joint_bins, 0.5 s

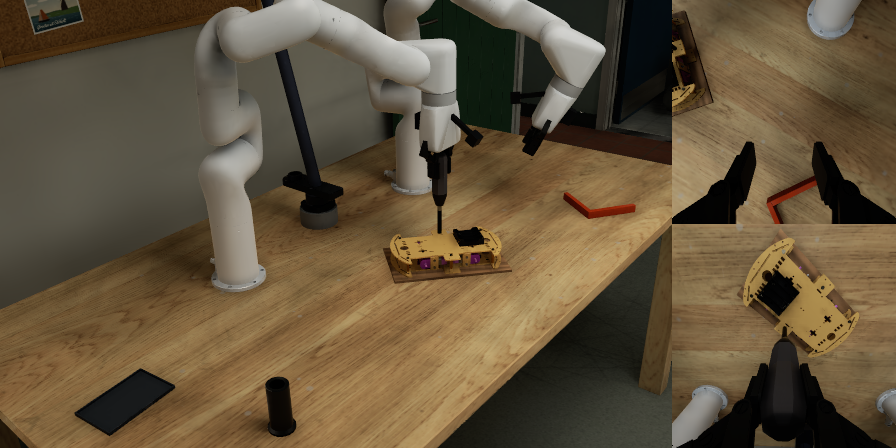R joints 24 3 30 116 -1 61 55, 344 60 218, 0 2 -100, 0 -100 -2, 33. L joints 75 16 -94 122 19 87 1, 400 381 190, -39 -22 -89, -49 87 0, 60. Camera 1227 -1187 815, -63 64 -44, 73 68 -6

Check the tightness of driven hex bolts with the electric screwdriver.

128 128 128 126 130 131 122 0 128 128 128 128 128 128 128 171
